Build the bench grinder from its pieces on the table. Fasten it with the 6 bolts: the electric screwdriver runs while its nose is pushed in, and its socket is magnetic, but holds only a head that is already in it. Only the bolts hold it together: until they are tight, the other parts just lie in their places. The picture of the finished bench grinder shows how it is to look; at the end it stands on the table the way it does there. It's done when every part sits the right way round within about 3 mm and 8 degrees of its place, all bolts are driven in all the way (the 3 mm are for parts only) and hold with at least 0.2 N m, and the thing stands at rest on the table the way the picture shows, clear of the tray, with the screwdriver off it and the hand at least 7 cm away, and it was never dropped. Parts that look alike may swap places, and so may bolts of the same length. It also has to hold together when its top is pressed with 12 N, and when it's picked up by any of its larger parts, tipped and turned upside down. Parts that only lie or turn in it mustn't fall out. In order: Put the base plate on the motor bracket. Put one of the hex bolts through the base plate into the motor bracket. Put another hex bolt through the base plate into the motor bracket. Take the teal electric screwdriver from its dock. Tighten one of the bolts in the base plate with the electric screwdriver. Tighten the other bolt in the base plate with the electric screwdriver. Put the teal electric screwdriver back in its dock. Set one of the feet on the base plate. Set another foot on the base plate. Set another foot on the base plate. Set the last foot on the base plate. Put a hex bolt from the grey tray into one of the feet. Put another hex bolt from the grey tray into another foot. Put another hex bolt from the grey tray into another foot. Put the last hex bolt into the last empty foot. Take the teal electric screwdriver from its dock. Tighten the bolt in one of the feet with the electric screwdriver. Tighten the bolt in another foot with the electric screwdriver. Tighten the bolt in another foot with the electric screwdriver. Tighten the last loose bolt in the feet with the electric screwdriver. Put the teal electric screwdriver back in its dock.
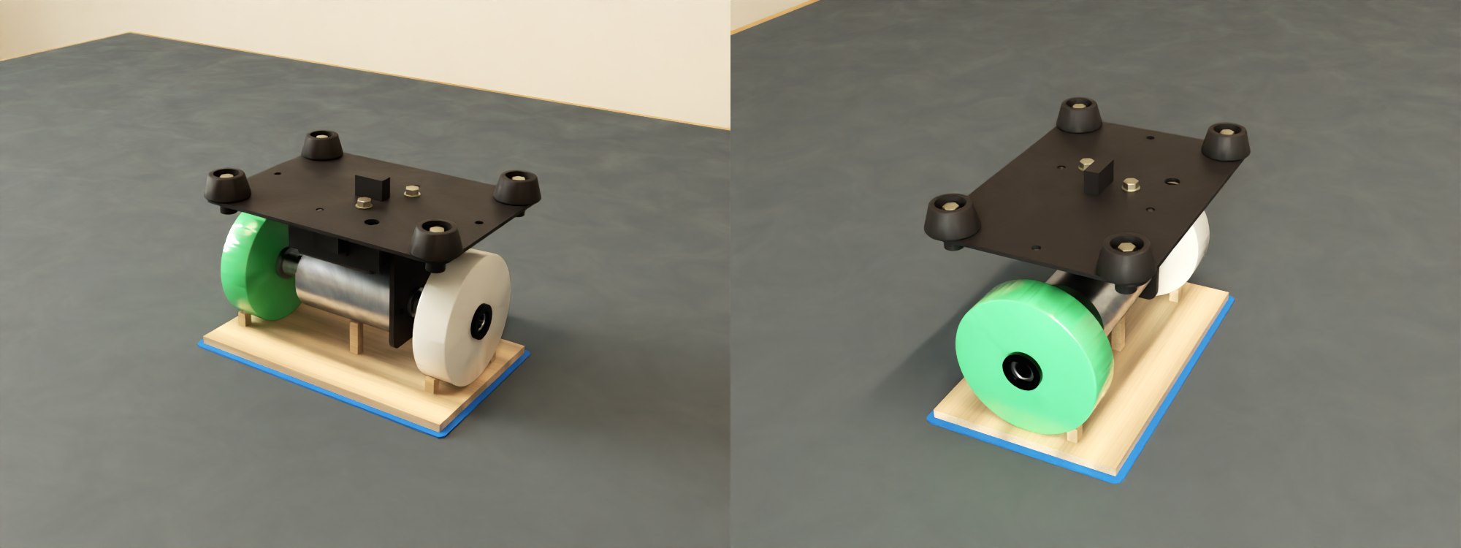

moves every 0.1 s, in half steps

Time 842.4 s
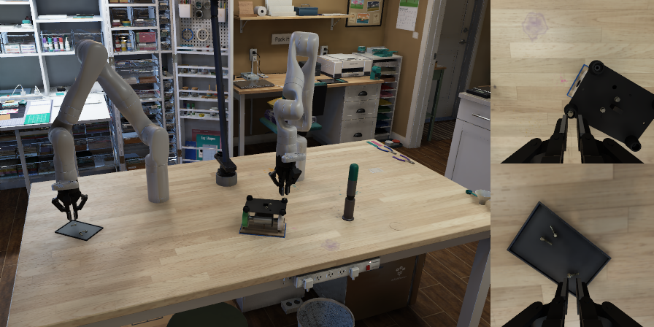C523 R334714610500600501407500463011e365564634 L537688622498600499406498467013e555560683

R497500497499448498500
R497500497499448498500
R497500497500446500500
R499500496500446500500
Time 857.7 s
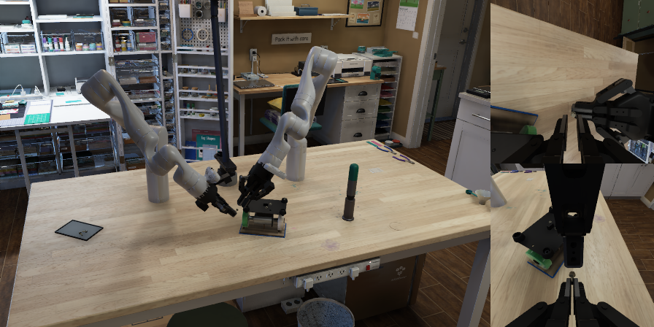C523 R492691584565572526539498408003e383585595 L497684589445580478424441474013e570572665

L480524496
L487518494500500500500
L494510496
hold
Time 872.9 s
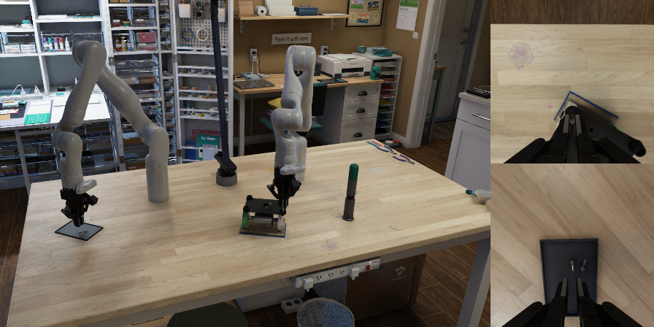C523 R346714599500600501465500406011e363564635 L535690600498600500406498467006e551570667

hold
L498498501
hold
L500502500
L500504500
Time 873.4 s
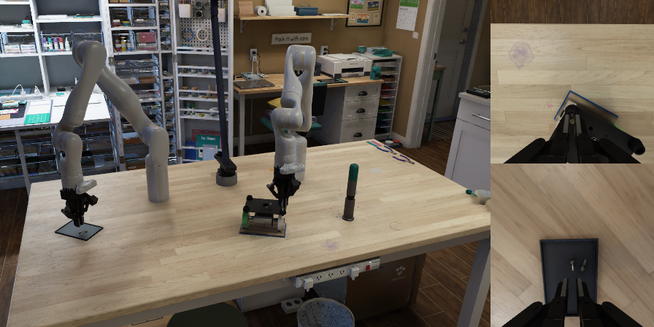C523 R346714599500600501465500406011e363564635 L534689601498600499406498467006e551570667

L500506500
L500506500
hold
hold
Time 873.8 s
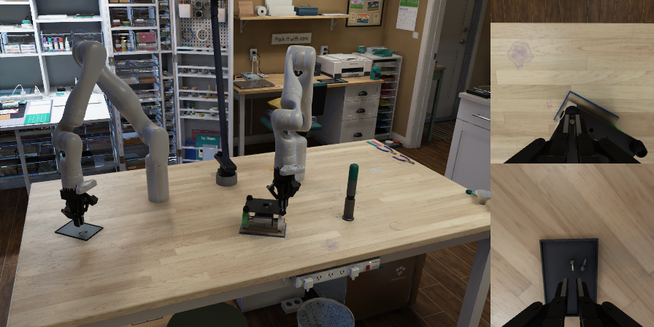C523 R346714599500600501465500406011e363564635 L534690601498600500406498467006e551570667

hold
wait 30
R500502500500498500500
R496510499500494500500 L500502500
R494520500500490500500 L500504500
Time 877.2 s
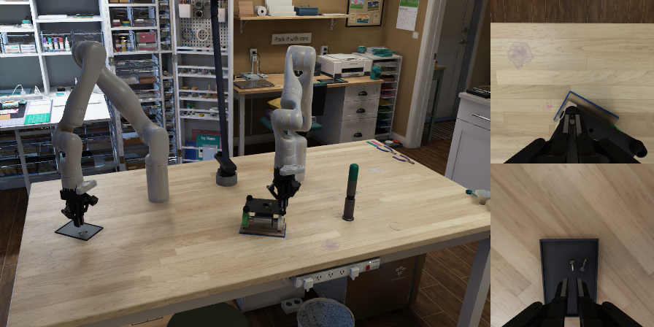C523 R345715599500600501467500406011e362565634 L534690601498600499406498467006e551570667

R494528500 L500506500
R500528500500496500500 L500506500
R508518498 L500504500
R513506496 L500502500500500500515
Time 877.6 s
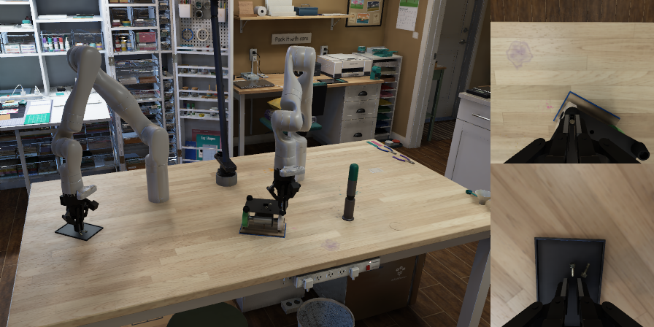C523 R345720599500600501471501404011e359568631 L534692601498600500406498467006e551571667

R515502493 L500500500500500500507
R513502496
hold
hold
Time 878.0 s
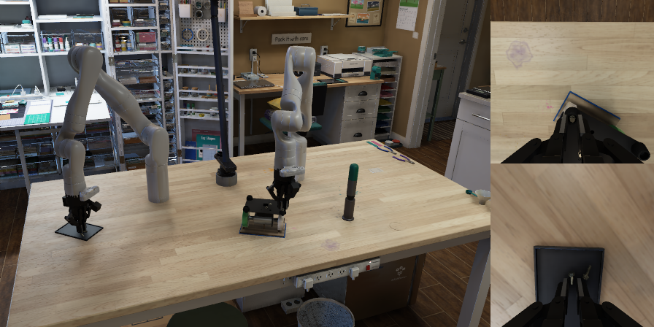C523 R348720598500600501471500404011e361568629 L534692601498600500406498467014e551571666

hold
hold
L500490500
L500482500
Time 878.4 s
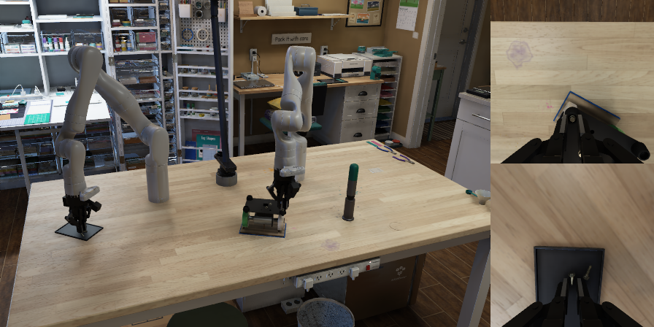C523 R348720598500600501471500404011e361568629 L535691601498600500406498467013e551570667

L499478498
L500486500
L500492500
L500496500
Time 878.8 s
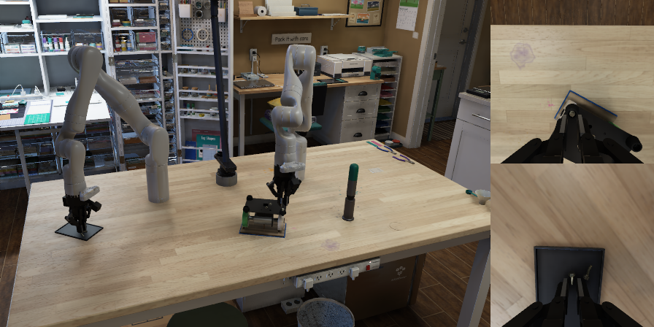C523 R348720598500600501471500404011e361568629 L534688601498600499406498467013e551569668

hold
hold
Re488502508 Le492500502
hold
hold
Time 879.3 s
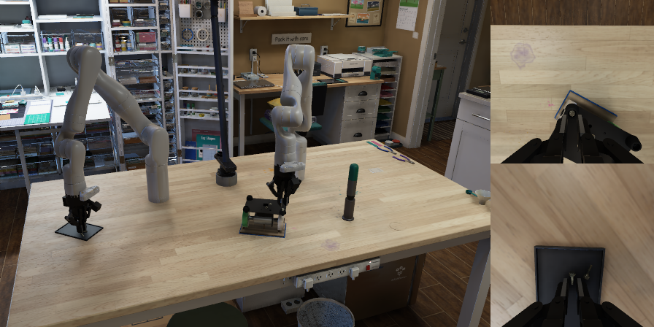C523 R348720598500600501471501404011e359568631 L534688601498600500406498467013e550569668

L500500500
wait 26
R500500500500500500494
R500500500500500500494
R500500500500500500494
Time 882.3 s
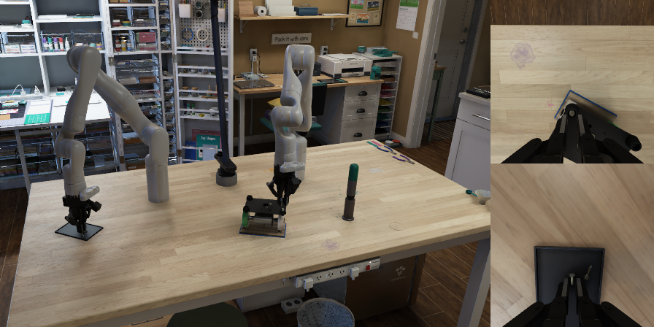C523 R348720598500600501471500404004e359568631 L534688601498600500406498467013e550569668

hold
hold
hold
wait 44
R502492499 L493498498499500503500
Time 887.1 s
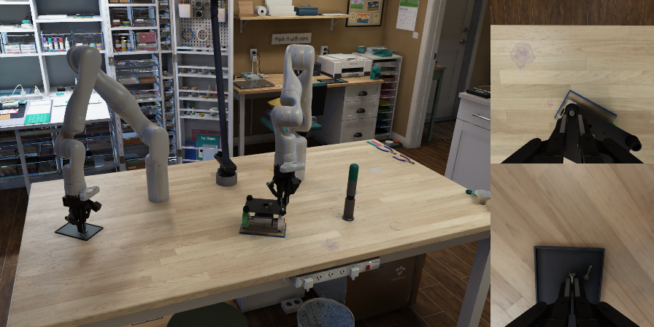C523 R348720598500600501471501404003e359568631 L534688601498600499406498467013e550569668

R506472500 L473490494495500512500
R523456499499496498500 L449482487491500524500
R559460500498490494500 L427472477486500534500
R591474502499486490500 L413468472484500541500
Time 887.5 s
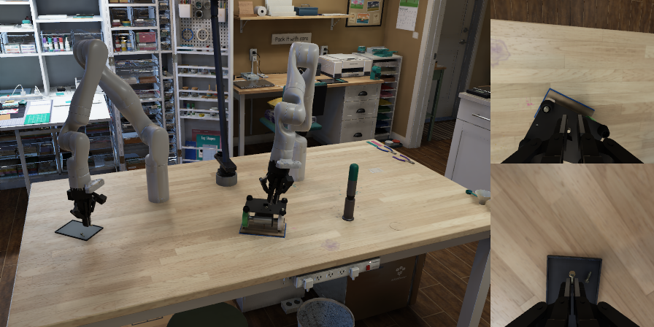C523 R357713598502600500475501403003e364563636 L522684597480598492408478467013e554568670

R608484503499484490500 L406464470483500544500
R610488502497482490500 L407472472483500545500
R612488501496482489500 L410486475483500544500
R611486499498482488500 L425502476485500537500
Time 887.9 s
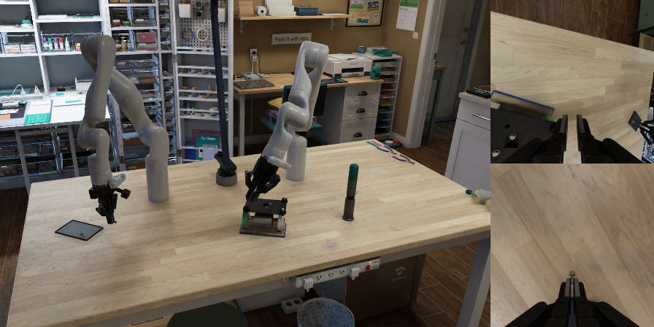C523 R380710598509600499487500401003e370560637 L503679592452586482419449472013e563567670

R611484498498482488500 L450516483490500526500
R611484498500482487500 L475522489
R613482497499482485500 L491516497498500507500
R613480499499482485500
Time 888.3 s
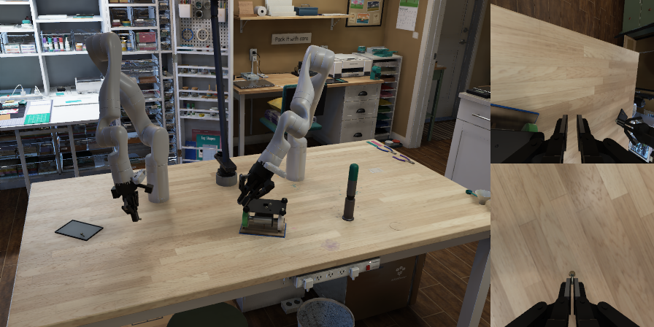C523 R403706598518598500501500400003e376558637 L498682590445581479424441474013e568571666

R612482501500482487500 L502502499
R612486501500482487500
R613488499500482487500
R615488498500482487500
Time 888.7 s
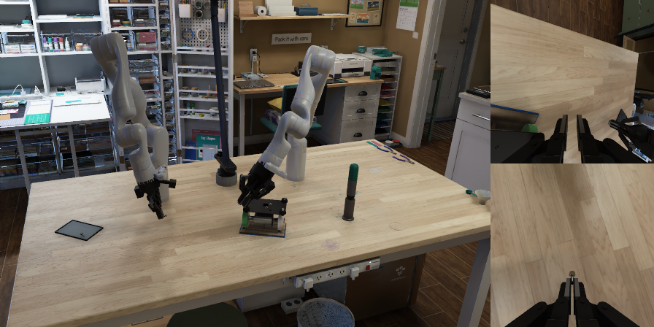C523 R427703598525597503514500401003e381558633 L498682590445581479424441474013e568571665

R615486498502482487500
R611484499502482487500
R609486500502482487500
R609486500503484489500
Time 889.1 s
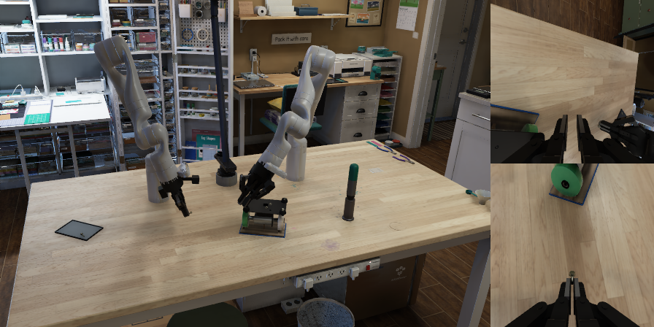C523 R448700598532595507525499403003e386560625 L498682590445581479424441474013e568571665

R610486502503484489500
R609484498504484486500
R601484488505486482500
R591482475508488479500
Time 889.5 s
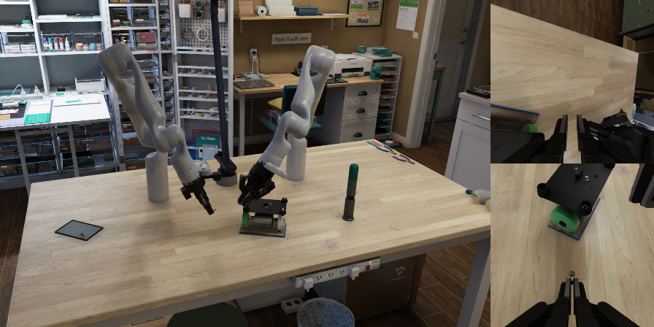C523 R473697597540590515536499407003e392565615 L498682590445581479424441474013e568571665

R579482464508492474500
R569480454511496469500e462564430
R560482451512498467500
R552482452511500469500
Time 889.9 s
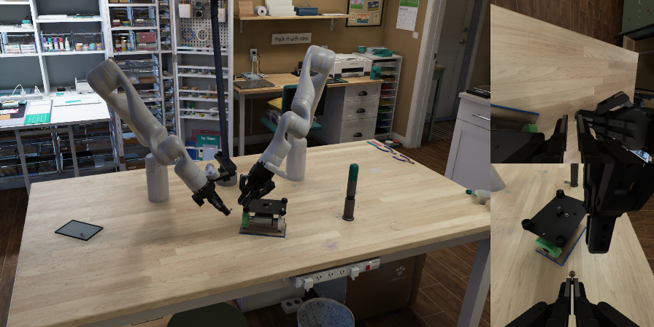C523 R487693588557579523540498408003e386578601 L499682590445581479424441474013e568571666

R540488462511502475500
R527490474507502483500
R513496487503500491500
hold
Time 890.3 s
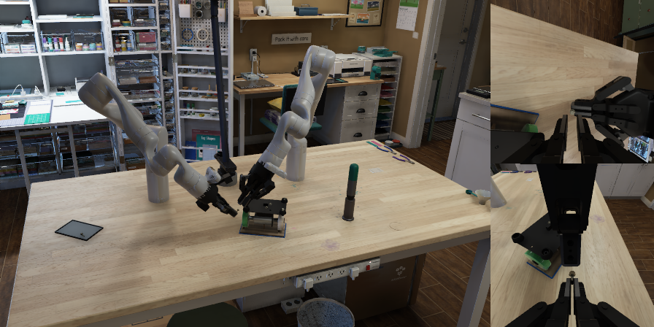C523 R492691584565571526539498408003e381587593 L498682590445581479424441474013e568571666

hold
hold
hold
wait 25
L497506497
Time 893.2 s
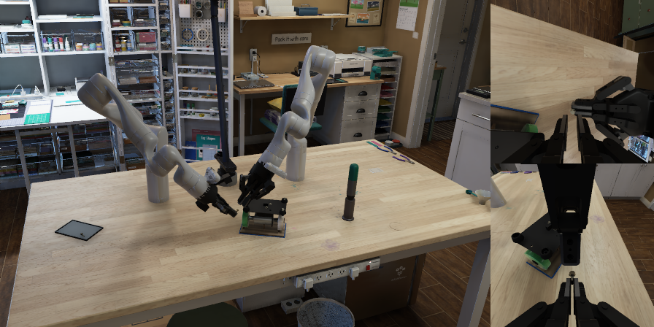C523 R492691584565571526539498408003e381588593 L498682590445581479424441474013e568571665

L489516493
L484524490
L485520492
L490512495
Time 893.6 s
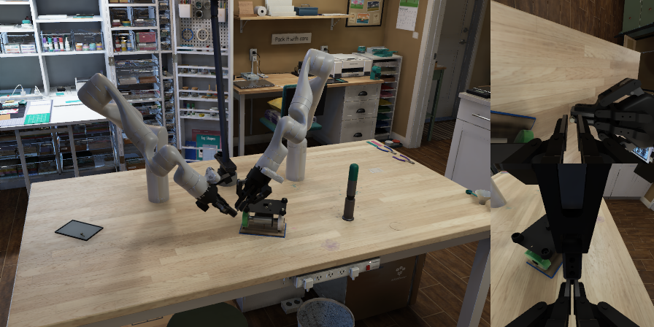C523 R492691584565571526539498408003e381588593 L496686588445581479424441474013e567574662

L495506497
hold
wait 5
L500500500500500500487
hold
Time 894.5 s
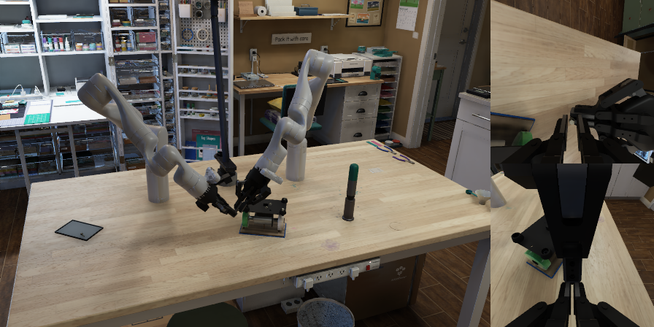C523 R492691584565571526539498408003e381588593 L495687588445581479424441474013e567574662

hold
hold
L500500500
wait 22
R500500500500500500509
hold
